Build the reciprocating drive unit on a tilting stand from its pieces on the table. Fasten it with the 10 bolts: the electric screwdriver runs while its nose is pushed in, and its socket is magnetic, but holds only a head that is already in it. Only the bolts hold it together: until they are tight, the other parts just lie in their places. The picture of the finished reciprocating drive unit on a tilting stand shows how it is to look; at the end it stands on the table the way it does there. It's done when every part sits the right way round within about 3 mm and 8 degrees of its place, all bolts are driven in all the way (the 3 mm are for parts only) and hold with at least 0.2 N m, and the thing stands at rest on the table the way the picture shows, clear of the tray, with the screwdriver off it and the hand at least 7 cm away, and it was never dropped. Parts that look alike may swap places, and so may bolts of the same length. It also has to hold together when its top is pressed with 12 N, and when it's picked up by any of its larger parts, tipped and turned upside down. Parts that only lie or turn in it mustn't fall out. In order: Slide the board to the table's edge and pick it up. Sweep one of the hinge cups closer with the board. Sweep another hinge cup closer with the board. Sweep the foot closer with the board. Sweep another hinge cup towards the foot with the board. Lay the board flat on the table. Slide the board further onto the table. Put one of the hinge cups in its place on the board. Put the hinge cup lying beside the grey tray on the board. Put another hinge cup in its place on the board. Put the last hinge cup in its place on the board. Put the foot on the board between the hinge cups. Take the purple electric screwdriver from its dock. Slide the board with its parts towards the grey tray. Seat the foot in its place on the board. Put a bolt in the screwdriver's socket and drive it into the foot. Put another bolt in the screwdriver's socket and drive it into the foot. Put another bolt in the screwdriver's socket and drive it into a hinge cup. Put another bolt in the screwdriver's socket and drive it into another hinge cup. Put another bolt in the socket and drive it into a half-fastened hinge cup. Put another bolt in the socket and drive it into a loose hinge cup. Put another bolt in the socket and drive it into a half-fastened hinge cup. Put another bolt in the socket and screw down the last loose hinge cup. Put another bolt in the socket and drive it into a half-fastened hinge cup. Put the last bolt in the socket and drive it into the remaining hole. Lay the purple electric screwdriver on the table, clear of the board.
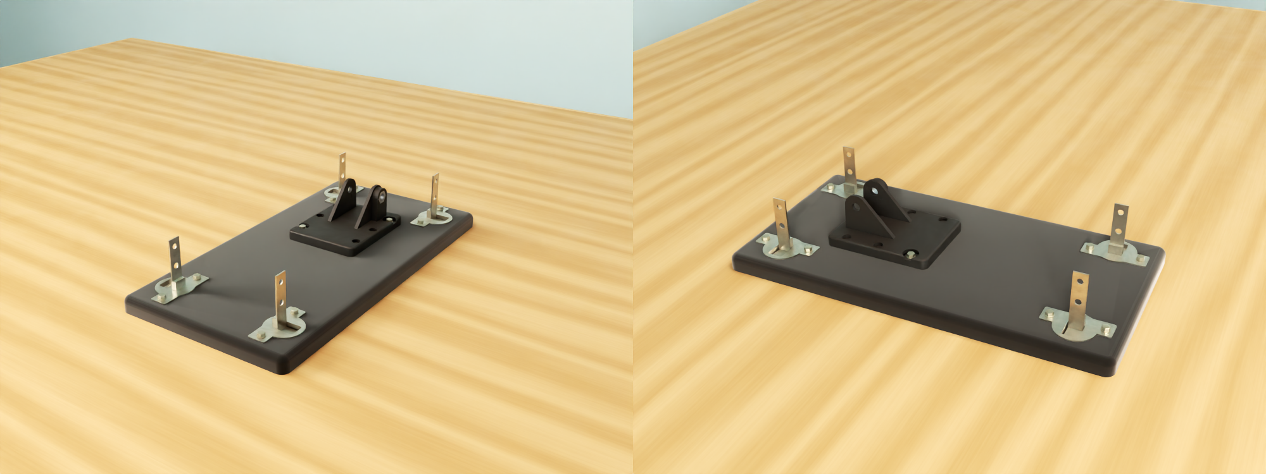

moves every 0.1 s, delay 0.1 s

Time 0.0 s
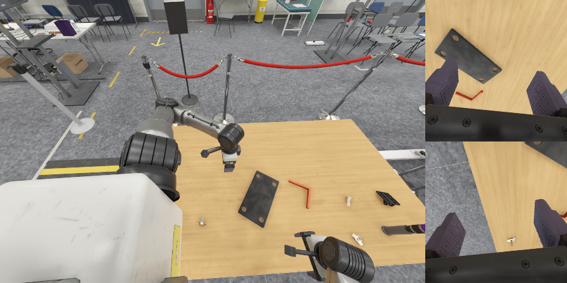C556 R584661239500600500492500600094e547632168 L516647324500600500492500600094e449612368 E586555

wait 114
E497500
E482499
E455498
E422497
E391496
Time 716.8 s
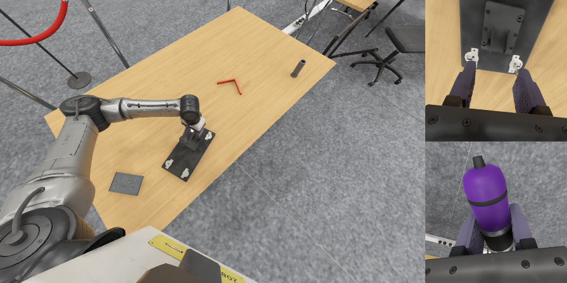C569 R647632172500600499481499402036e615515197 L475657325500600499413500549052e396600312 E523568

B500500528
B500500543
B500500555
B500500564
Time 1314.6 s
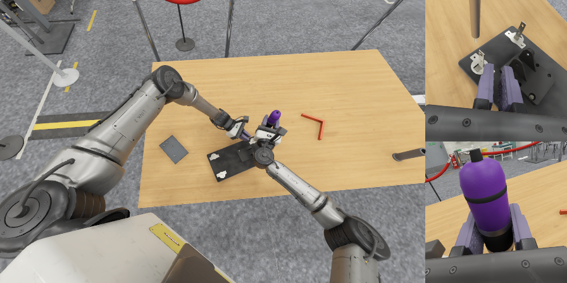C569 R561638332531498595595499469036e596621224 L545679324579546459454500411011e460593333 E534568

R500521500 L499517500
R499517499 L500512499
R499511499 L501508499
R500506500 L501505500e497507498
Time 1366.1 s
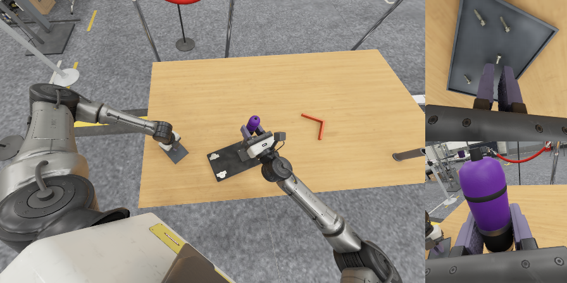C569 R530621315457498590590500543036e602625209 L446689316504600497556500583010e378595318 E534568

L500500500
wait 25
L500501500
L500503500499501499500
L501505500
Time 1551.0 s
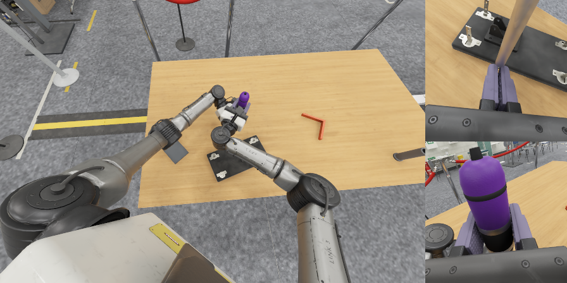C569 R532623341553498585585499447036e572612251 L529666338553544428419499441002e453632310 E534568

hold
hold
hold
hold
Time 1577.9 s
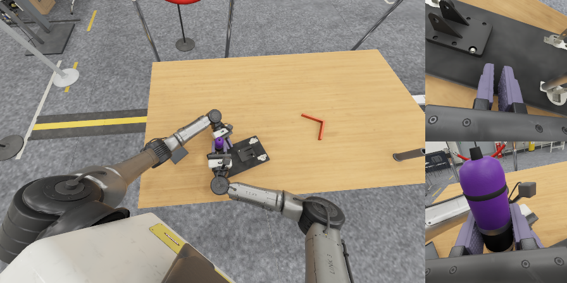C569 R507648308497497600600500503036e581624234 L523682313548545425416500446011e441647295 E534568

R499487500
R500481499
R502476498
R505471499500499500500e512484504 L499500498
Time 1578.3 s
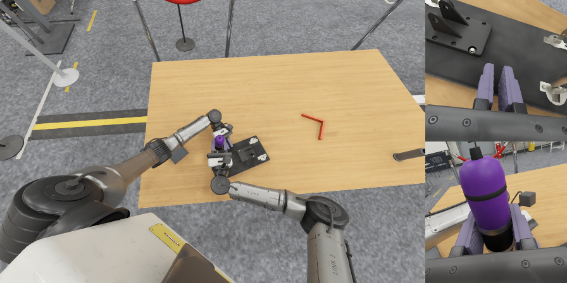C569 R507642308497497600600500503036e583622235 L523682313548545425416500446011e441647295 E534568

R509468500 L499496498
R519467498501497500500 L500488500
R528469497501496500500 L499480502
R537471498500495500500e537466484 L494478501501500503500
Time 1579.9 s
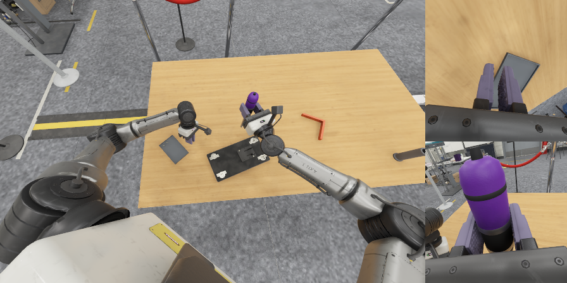C569 R532614335459497591591500541036e604594232 L469673319493594468452469418011e398631304 E534568

R489507516500498500500 L447500508521490520500
R495504507 L448501508521490518500
L452504508521491516500
L460508507518492513500e480484495
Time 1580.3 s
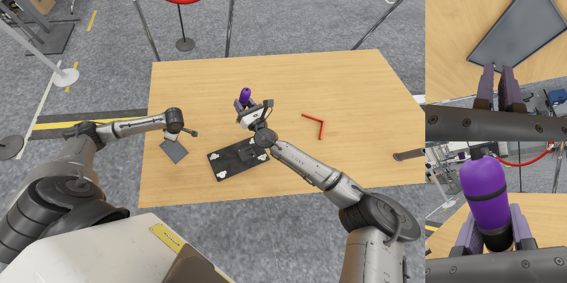C569 R528617341456497590590500544036e598599237 L444674323467594498475489404011e381620301 E534568

L470512505514494510500
R500499501 L482515503508497506500
L493517500503499503500e500509492
L499513499
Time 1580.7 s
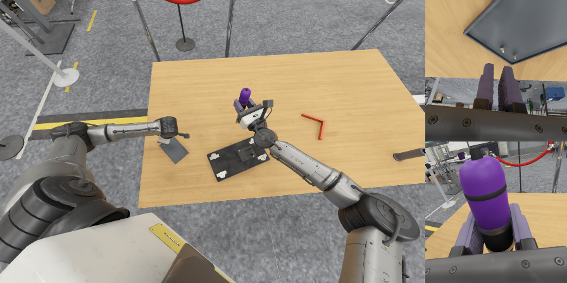C569 R525620342456497590590500544036e596602239 L432684325457590508482501402011e376622299 E534568

L500509499
hold
L500502501
hold
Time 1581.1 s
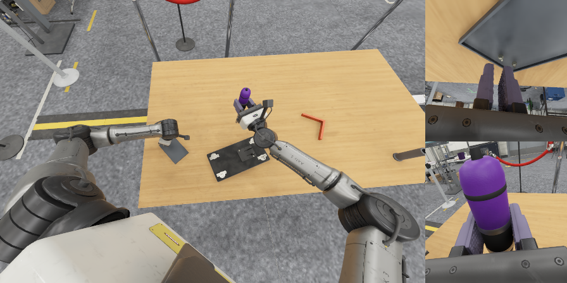C569 R525620342456497590590500544036e596602239 L432686325457590508482501402011e376624298 E534568

hold
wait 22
L499501500
L499504499501499500500
L498505498501498500500
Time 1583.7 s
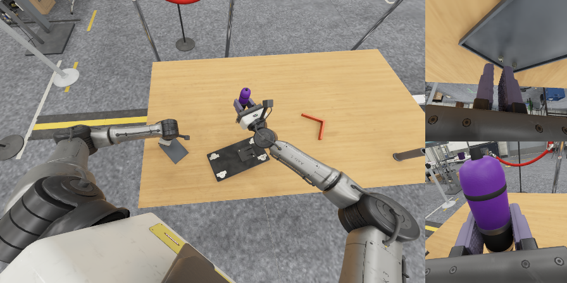C569 R525620342456497590590500544036e596602239 L432687325457590508482501402011e376624298 E534568

L499505498
L499505499500499500500
L500505500
L500504500
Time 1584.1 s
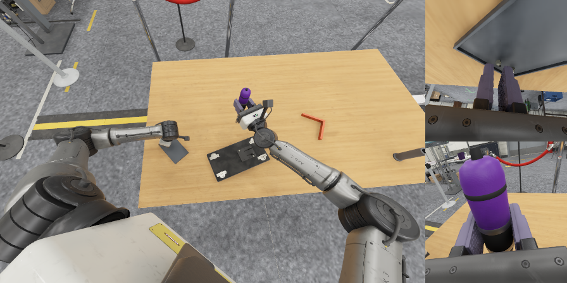C569 R525620342456497590590500544036e596602239 L432689324457590508484501401011e376625297 E534568

L500503501
L500502501
hold
hold
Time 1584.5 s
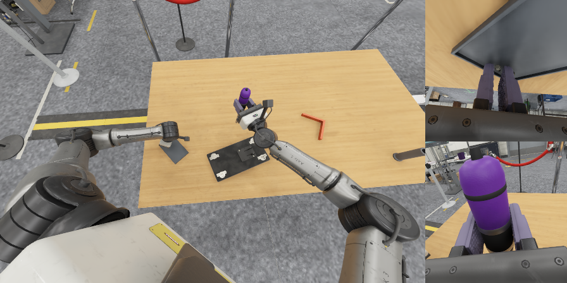C569 R525620342456497590590500544036e596602239 L432690324457590508484501401011e376625297 E534568

hold
L500500500500500500497
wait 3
L500500501500500500497
hold
hold
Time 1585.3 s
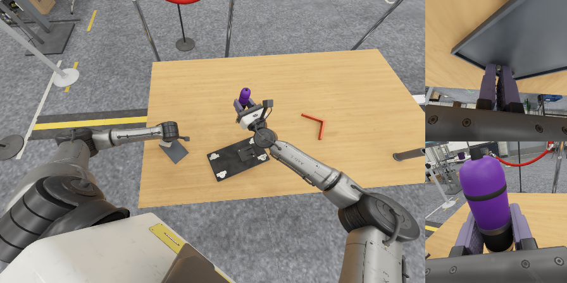C569 R525620342456497590590500544036e596602239 L432690324457590508484501401006e376625297 E534568

L501500500
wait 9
L501498499
L502496498
L504495498
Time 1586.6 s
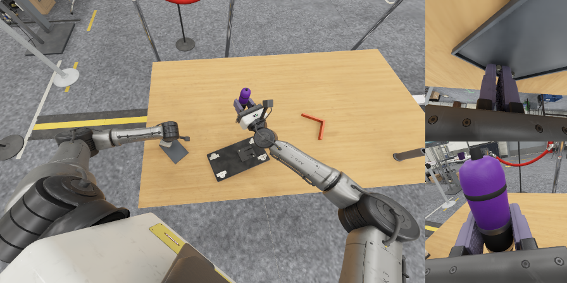C569 R525620342456497590590500544036e596602239 L432690324457590508484501401006e376625297 E534568

L507496497
L510498496
L511500496
L512500495
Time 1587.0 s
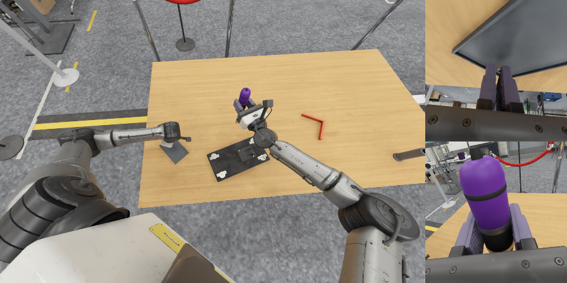C569 R525620342456497590590500544036e596602239 L435688322457590508484501401006e378627297 E534568

L512500495
L512500496
L511500496
L509501497
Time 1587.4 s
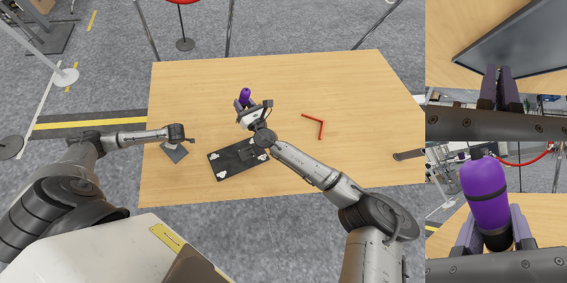C569 R525620342456497590590500544036e596602239 L440688320457590508484501401006e382630296 E534568

L507502497
L503503499
L501504500
L499504501
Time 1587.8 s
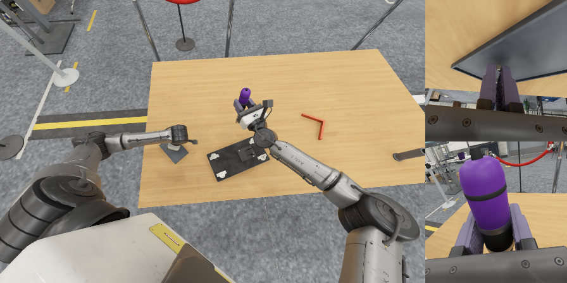C569 R525620342456497590590500544036e596602239 L443689319457590508484501401006e384633296 E534568

hold
L500501500
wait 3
L500501500500500500506
hold
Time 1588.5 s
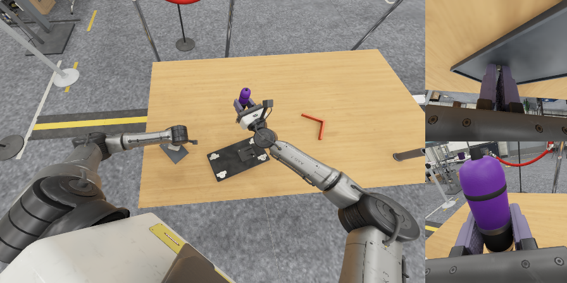C569 R525620342456497590590500544036e596602239 L443690319457590508484501401006e384633296 E534568

hold
hold
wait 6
L500500499
L500499499
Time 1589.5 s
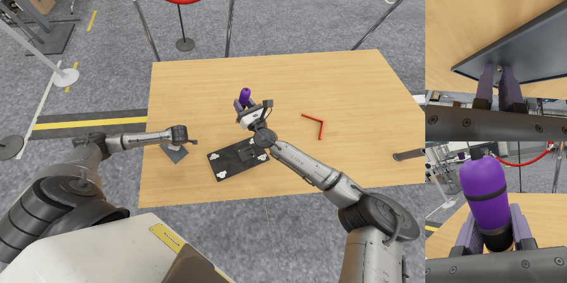C569 R525620342456497590590500544036e596602239 L443690319457590508484501401012e384633296 E534568

L500498500500500500503
L500496500500499499503
L499495500500497497503
L498497499500492493503
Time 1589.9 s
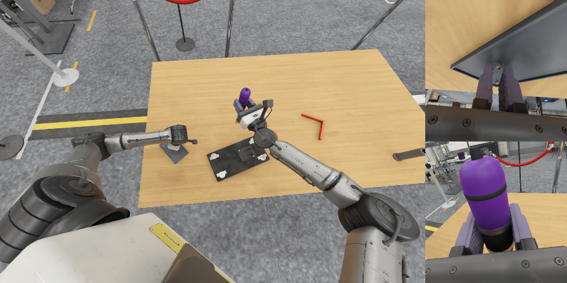C569 R525620342456497590590500544036e596602239 L443689319458590507485501401012e384633296 E534568

L497499498500486489496
L497500498500482485500e480490491
L497501498500482484500
L497501498500486487505e484496485
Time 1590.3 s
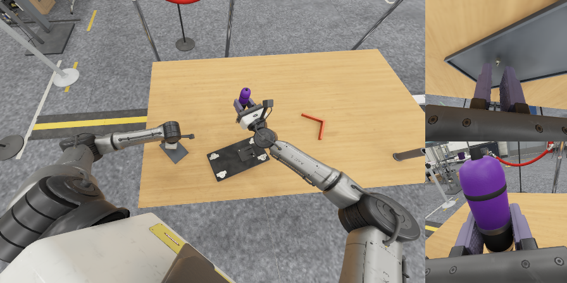C569 R525620342456497590590500544036e596602239 L441688318477597499510502401015e375629292 E534568

L499501498500491492500e491505482
L500501499500495496500
hold
hold
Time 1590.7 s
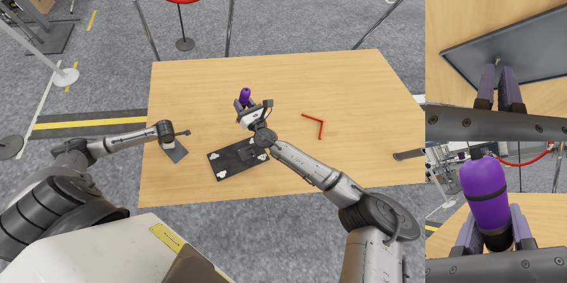C569 R528617341457497590590500543036e598599237 L443685317485599497519500402010e375626287 E534568

hold
hold
hold
hold
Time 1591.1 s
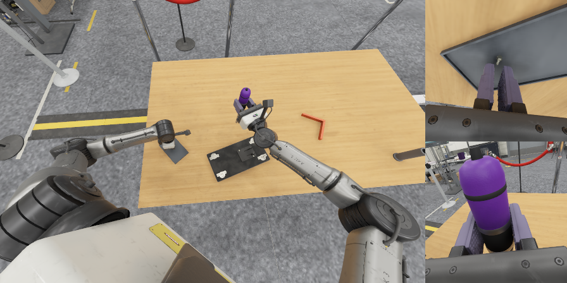C569 R527617341457497590590500543036e598599237 L443685317485599498518501402010e375626287 E534568

L500500500
hold
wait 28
L500502501500502500500e501504496
L499504502500503500500
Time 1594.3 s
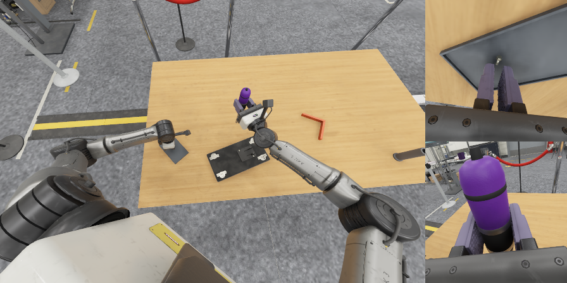C569 R527617341457497590590500543036e598599237 L443685317485599498518501402010e375627286 E534568

L499505501e503507493
L500505500
L500505500
L500503501
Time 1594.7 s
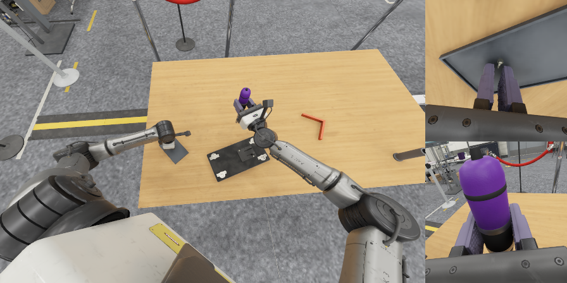C569 R525620342456497590590500544036e596602239 L441691318485599498517500401010e374632285 E534568

L500502501
L500500501
hold
L500500500
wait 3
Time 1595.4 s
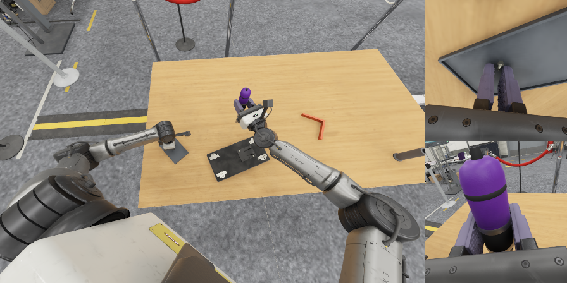C569 R527617341457497590590500543036e598599237 L443688317485599498516501401010e376629284 E534568

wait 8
L500500500500500500490
hold
hold
hold
hold
hold
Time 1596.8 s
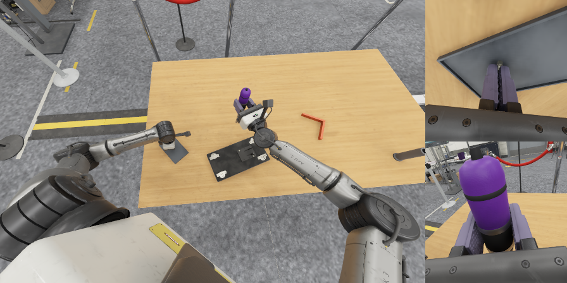C569 R527617341457497590590500543036e598599237 L443688317485599498516500401001e376629284 E534568

hold
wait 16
L500499501
L500497501
L500492500
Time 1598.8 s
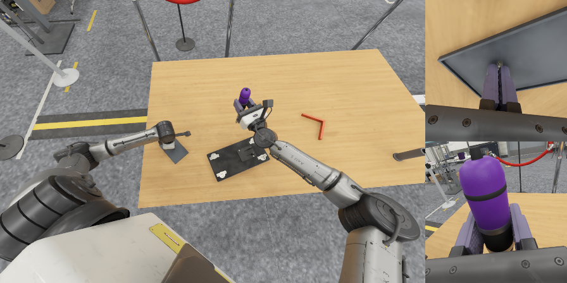C569 R527617341457497590590500543036e598599237 L443687317485599498516501401002e376629284 E534568

L500486500
L504481501499501499500
L511478503496504497500
L522481507492508493500
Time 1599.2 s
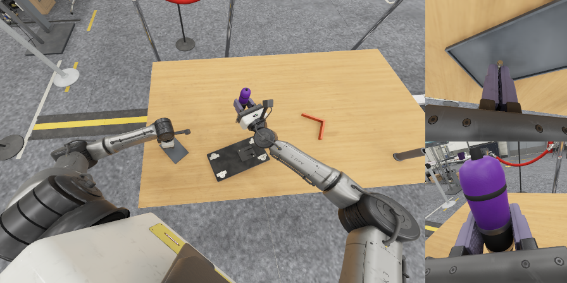C569 R527617341457497590590500543036e598599237 L445680318487599496513498401002e376627287 E534568

L533486511488511489500
L543491513485514485500
L550494515484516482500
L552495516484517480500
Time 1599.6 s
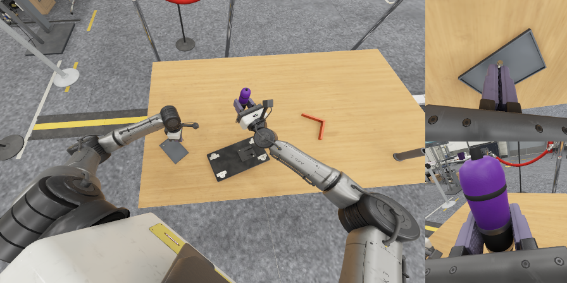C569 R527617341457497590590500543036e598599237 L459675322501598479494479402002e384631292 E534568

L552495517485517479500
L550495518486516477500
L549495518487515476500
L549495517489514475500
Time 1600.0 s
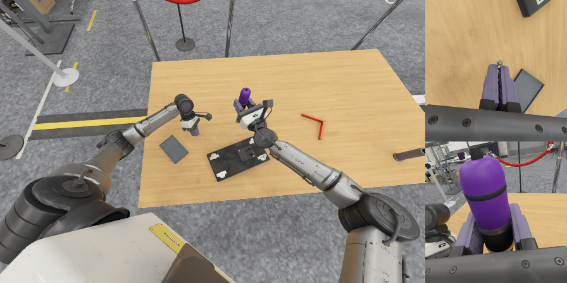C569 R525620342456497590590500544036e596602239 L481676331526584452458465416002e406641302 E534568

L550494517490513474500
L550494517490512473500
L549494516491511472500
L548493515493509473500
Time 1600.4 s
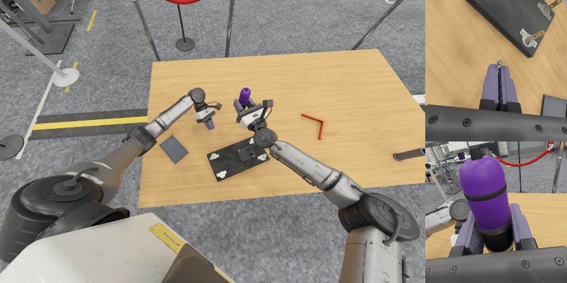C569 R527617341457497590590500543036e598599237 L505670338544560433431476432002e431638307 E534568

L548493514494507473500
L544493510495506477500
L537494503497504483500
L527495496498502489500
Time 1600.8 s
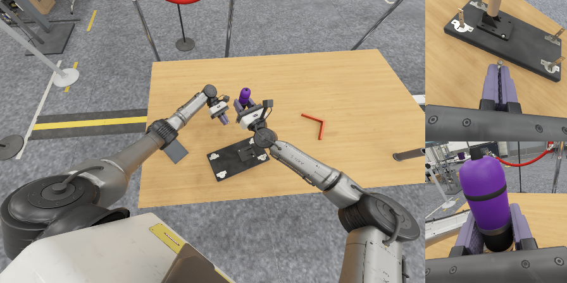C569 R525620342456497590590500544036e596602239 L519671343554539426421495439002e447636311 E534568

L517497490499501495500
L510497489
L506498492
L503498496
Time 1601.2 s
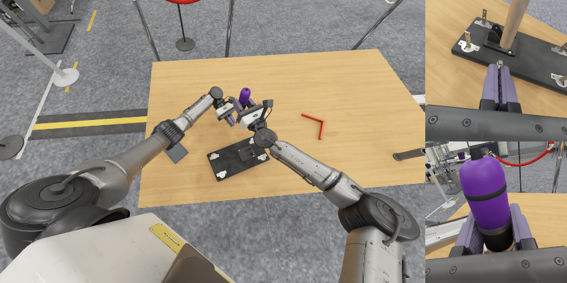C569 R527617341457497590590500543036e598599237 L529666337555534424419500441002e456632309 E534568

hold
L500500500
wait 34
R500500500
R500503500
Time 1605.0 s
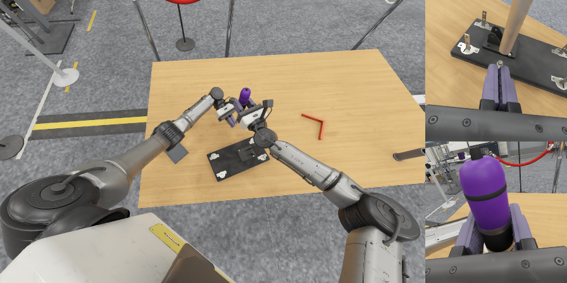C569 R525620342456497590590500544036e596602239 L527669339556534424420500440002e454636310 E534568

R500505500
R500505500
R500504500
R501504500
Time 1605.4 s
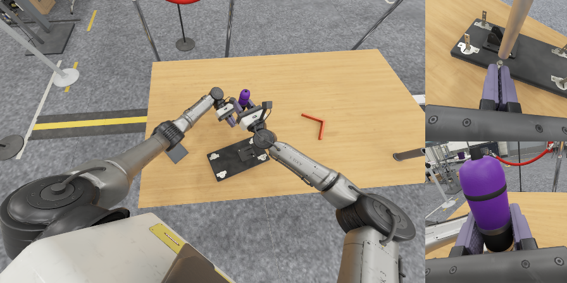C569 R527619341457497590590500543036e597601237 L529666337555534424419500441002e456633309 E534568

R500505500
R500504500
R500503500
R500502500
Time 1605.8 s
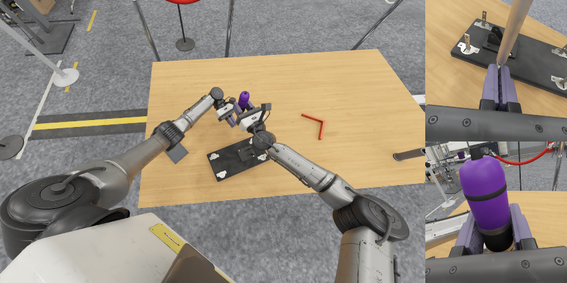C569 R525624342456497590590500544036e595606238 L527669339556534424420500440002e454636310 E534568

hold
R500501500
R500502500
R500503500
